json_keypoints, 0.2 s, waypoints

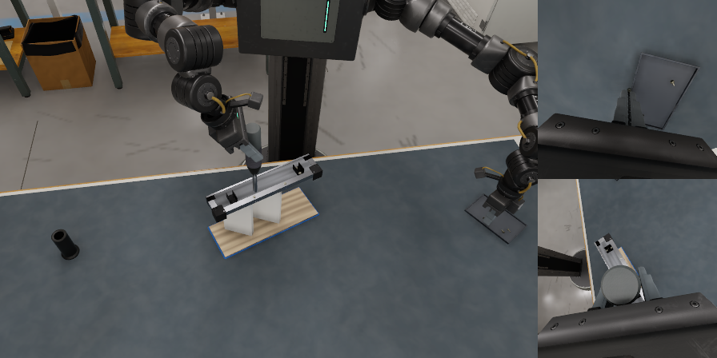R 610 -65 367, -13 50 -86, 97 26 1, 37. L 512 585 40, 10 -6 -99, -69 71 -11, 2. Base. Camera 1267 30 1099, -62 -6 -78, -10 99 1
{"right": {"points": [625.3, -124.7, 470.0, 582.1, -72.4, 366.9, 637.4, -57.5, 367.3]}, "left": {"points": [500.6, 591.5, 158.8, 504.7, 592.3, 38.4, 519.7, 577.0, 40.7]}, "base": [0.0, 0.0, 0.000]}

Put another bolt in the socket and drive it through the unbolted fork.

{"right": {"points": [618.2, -109.2, 477.7, 579.7, -55.8, 374.7, 625.3, -43.5, 374.9]}, "left": {"points": [505.0, 576.7, 159.1, 520.7, 568.8, 40.0, 529.7, 551.4, 44.0]}}
